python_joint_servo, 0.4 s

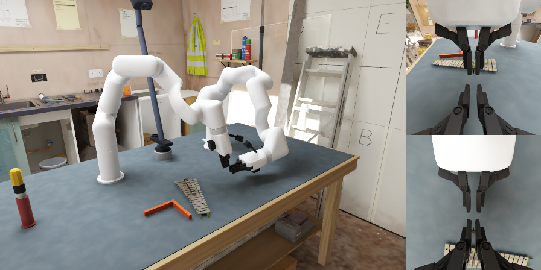R joints 68 21 -28 115 27 39 128, 466 53 115, 5 20 -98, 97 -26 0, 6. L joints 6 40 -7 114 74 90 -156, 480 104 71, -26 -95 -19, -97 26 0, 12. Camera 1304 -710 613, -75 58 -31, 61 79 -2
right.servo_j([1.194, 0.367, -0.496, 2.010, 0.468, 0.677, 2.226])
right.gripper.move(0.006)
left.servo_j([0.098, 0.700, -0.120, 1.986, 1.289, 1.573, -2.718])
left.gripper.move(0.012)

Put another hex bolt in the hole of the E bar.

right.gripper.move(0.000)
left.servo_j([0.088, 0.706, -0.123, 1.976, 1.279, 1.584, -2.717])
